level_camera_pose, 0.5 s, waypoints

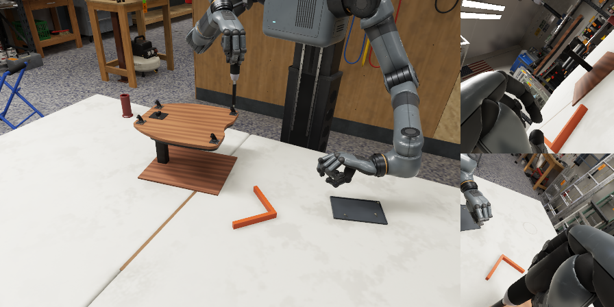R 18 278 955, 1 99 -11, 36 -11 -93, 13, tips 6 32 121, 25 64 124, 6 59 123, -14 43 57. L 280 555 741, -68 73 -10, 73 66 -17, 0, tips 17 -34 107, 25 -58 109, 6 -44 75, -13 -41 67. Base. Camera 1406, 1 54 84, 100 -2 0
R505570489501599489536489407013t500500500i500500500m500500500r500500500 L570639435432573490573566483000t500500500i500500500m500500500r500500500 B500500500

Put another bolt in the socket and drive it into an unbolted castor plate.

R505569489501599489536489407000t511530488i499482493m500490495r500499500 L597644424465594499591534525000i500501500m500500499
